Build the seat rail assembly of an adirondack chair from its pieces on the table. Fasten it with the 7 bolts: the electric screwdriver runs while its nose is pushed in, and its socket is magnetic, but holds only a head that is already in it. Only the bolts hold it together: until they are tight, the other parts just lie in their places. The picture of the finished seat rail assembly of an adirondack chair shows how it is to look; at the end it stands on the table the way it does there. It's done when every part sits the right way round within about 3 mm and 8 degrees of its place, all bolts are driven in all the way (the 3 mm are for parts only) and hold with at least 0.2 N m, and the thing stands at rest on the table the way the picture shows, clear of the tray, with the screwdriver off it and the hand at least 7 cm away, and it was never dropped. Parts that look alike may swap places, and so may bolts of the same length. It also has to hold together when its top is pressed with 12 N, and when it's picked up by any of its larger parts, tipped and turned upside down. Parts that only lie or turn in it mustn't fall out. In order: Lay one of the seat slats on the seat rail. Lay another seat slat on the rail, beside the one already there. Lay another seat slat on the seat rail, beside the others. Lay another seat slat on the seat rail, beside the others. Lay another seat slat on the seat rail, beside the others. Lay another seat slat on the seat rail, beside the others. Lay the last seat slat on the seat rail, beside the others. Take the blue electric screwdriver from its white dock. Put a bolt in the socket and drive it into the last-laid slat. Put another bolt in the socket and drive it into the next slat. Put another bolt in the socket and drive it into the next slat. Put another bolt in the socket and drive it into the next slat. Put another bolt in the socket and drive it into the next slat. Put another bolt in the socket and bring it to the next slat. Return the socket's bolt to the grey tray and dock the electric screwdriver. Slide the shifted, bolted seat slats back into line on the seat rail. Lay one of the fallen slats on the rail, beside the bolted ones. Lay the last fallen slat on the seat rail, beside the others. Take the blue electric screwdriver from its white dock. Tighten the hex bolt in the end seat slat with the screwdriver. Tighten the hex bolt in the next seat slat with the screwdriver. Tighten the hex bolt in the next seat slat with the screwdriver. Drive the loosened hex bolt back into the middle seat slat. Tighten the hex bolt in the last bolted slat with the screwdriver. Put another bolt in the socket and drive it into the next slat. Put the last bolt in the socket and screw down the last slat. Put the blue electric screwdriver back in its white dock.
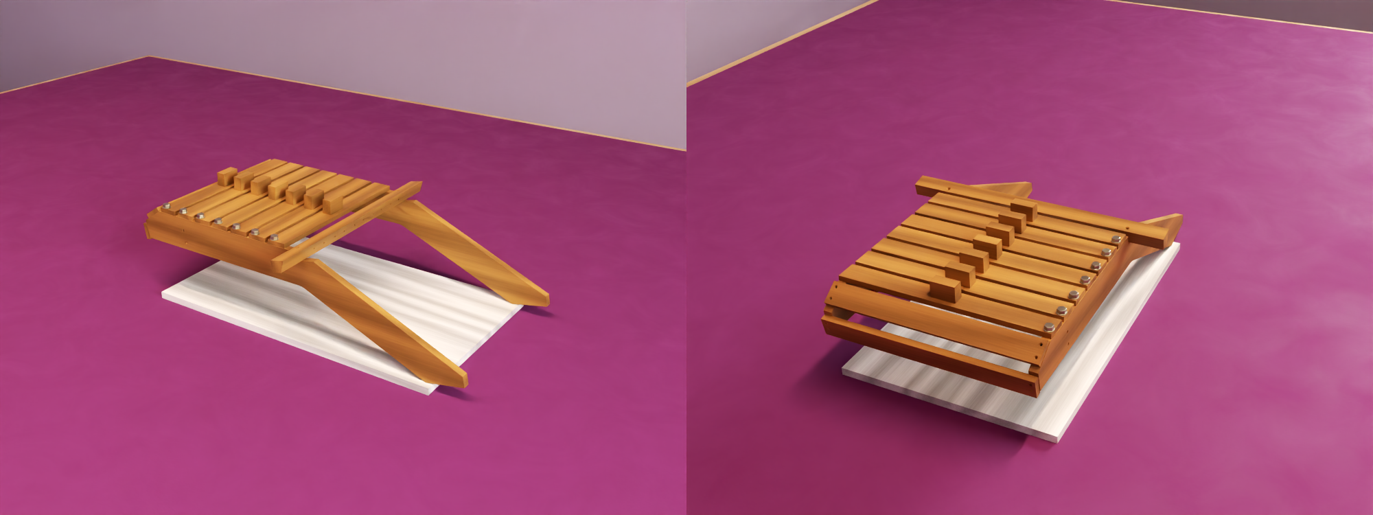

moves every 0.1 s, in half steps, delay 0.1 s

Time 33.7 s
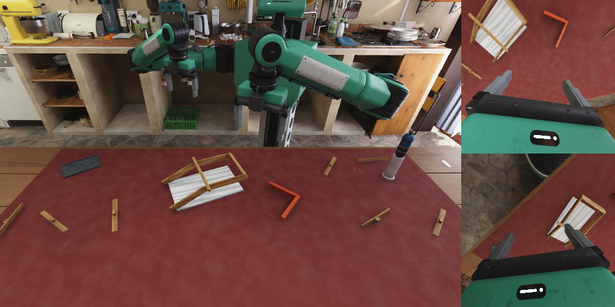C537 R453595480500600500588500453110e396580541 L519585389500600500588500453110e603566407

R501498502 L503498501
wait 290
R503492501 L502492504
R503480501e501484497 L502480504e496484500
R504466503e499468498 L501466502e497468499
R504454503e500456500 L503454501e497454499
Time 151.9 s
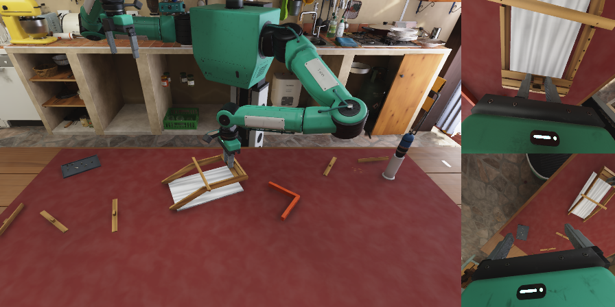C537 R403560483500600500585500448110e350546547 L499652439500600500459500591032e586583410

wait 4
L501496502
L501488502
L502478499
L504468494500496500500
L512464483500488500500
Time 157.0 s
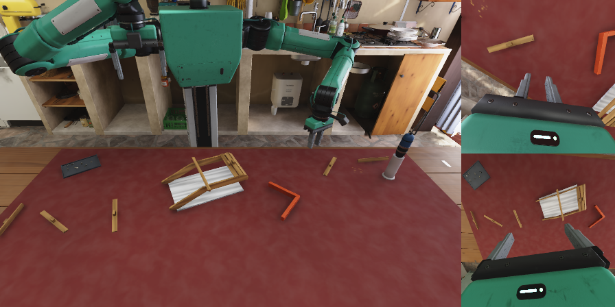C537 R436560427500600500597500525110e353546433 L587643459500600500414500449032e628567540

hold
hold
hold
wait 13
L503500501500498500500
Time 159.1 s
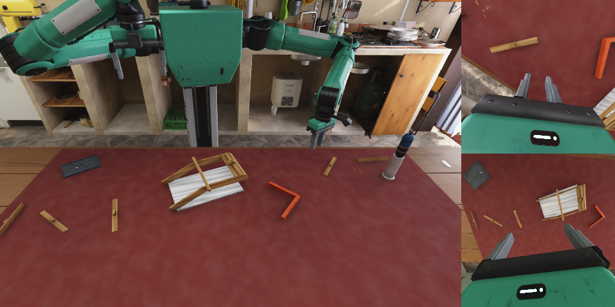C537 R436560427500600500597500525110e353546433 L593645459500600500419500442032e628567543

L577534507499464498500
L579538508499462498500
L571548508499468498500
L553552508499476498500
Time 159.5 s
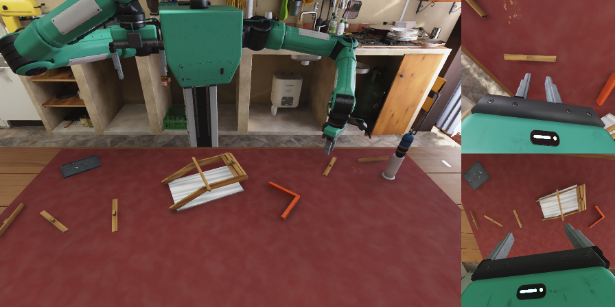C537 R436560427500600500597500525110e353546433 L609654460500600500436500423032e628567546

L532548507500484500500
L516538506500492500500
L504524505
L499512503
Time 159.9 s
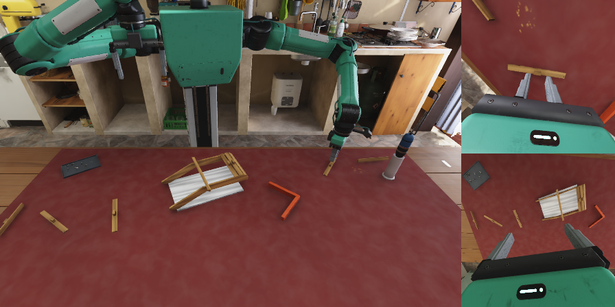C537 R436560427500600500597500525110e353546433 L614663461500600500442500419032e628569546

L498504501
hold
hold
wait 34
L497506504
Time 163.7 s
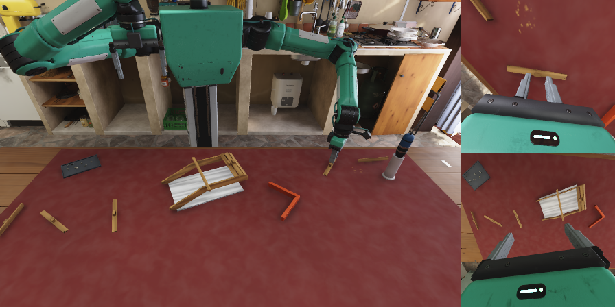C537 R436560427500600500597500525110e353546433 L614663461500600500442500419032e628570545

L496516506500498500500
L495526507
L495530503497498499490
L495528503
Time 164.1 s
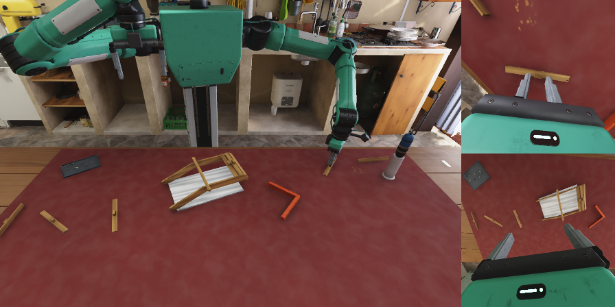C537 R436560427500600500597500525110e353546433 L613669462500600500443500418032e627572545

L497518504
L498508501500500500500
L498500501
hold
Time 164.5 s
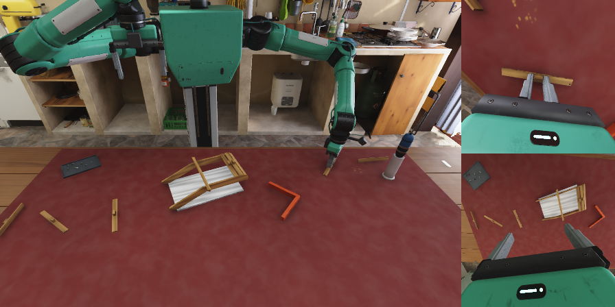C537 R436560427500600500597500525110e353546433 L613672462500600499443500418022e627573544

L498496501500500500486
L498498501
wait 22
L498494501
L498486501
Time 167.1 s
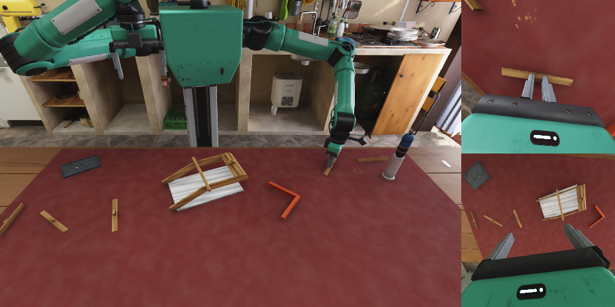C537 R436560427500600500597500525110e353546433 L613671462500600499443500418017e627573544

L494474501500502500500
L487466500500504500500
L474460497500512500500e503486496
L457456494500522500500
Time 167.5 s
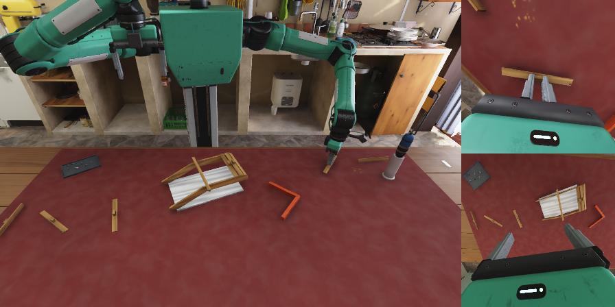C537 R436560427500600500597500525110e353546433 L611666462500600499441500419017e627570545

L437458488500534500500
L417460485500544500500
L406464481500548500500
L403468478500550500500
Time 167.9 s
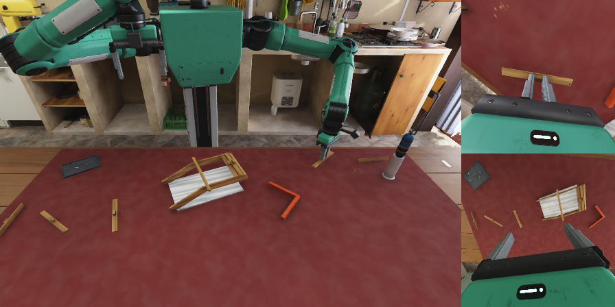C537 R436560427500600500597500525110e353546433 L596658459500600499422500438017e627571540

L402468476500552500500
L397466474500552500500e488512433
L397464476500552500500
L401464479500552500500
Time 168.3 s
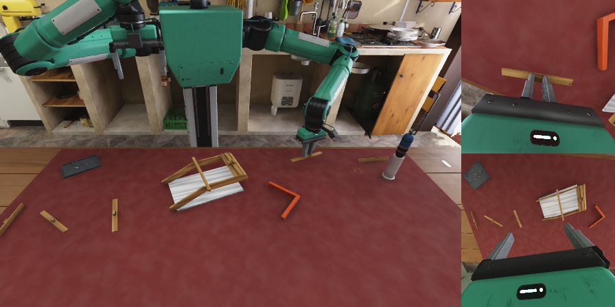C537 R436560427500600500597500525110e353546433 L575651454500600499404500471017e625573528

L402468481501552502500
L401472479501552502500
L401476479500552500500
L399480480500552500500e460510413
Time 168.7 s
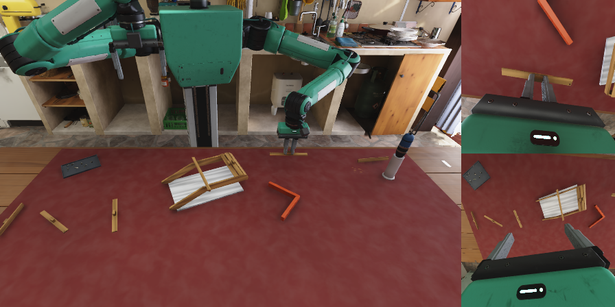C537 R436560427500600500597500525110e353546433 L555645449500600499400500510017e619577512

L397484481500552500500
L396488483500552500500
L396490483498550501500
L396492482499552503500
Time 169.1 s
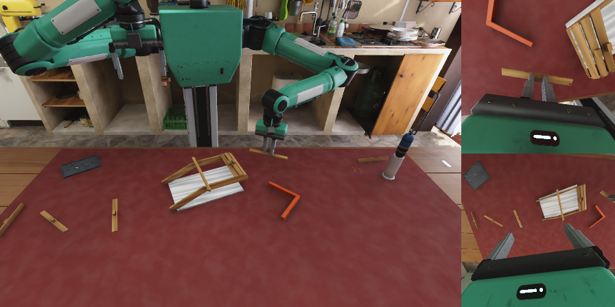C537 R436560427500600500597500525110e353546433 L533642445500600499412500547017e609579494

L398492482501552502500
L400490482500552500500e430498418
L405492482498548501500
L412500483498546501500
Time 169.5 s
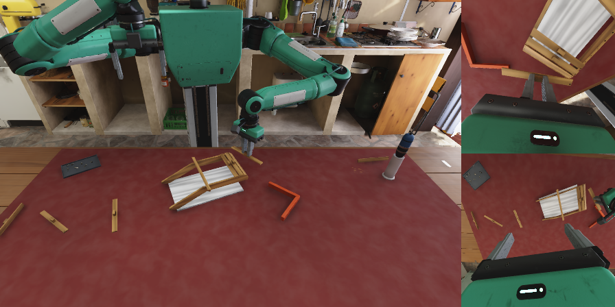C537 R436560427500600500597500525110e353546433 L511640440500600500435500576017e594580477

L424510486500540500500
L444520489500530500500
L465526497498518501500
L483530502499508503500
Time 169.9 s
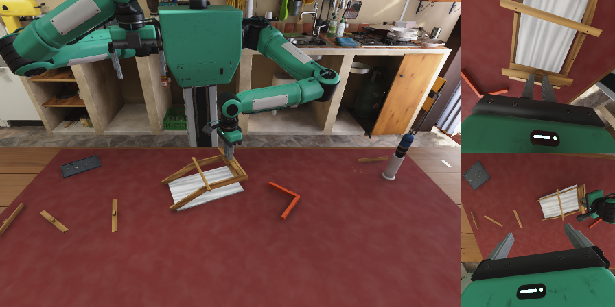C537 R435560427500600500597500525110e353546433 L496643437500600500458500591017e583582469

L494524501
L498514501500502500500
L500508500
L500506500
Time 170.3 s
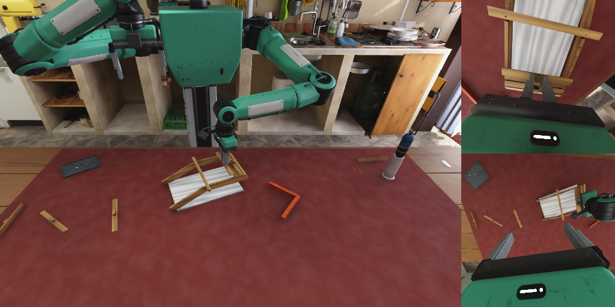C537 R436560427500600500597500525110e353546433 L495648437499600500460500592017e582584469

L503504501
L501502502
hold
hold
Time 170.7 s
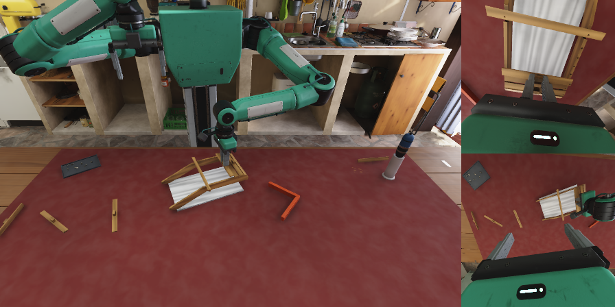C537 R435560427500600500597500525110e353546433 L495649437499600500460500592017e582585469

hold
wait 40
L503502501
L504506503
L502508504
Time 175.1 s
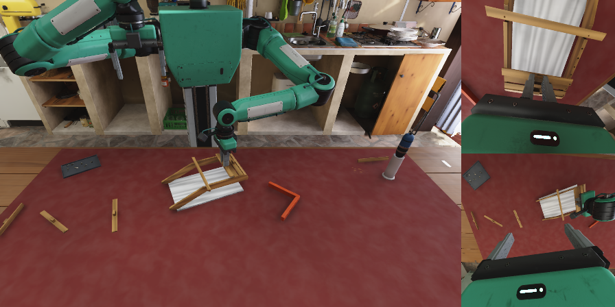C537 R435560427500600500597500525110e353546433 L495650437499600500460500592017e582585470

L502508504
L502506504
L501504502
hold
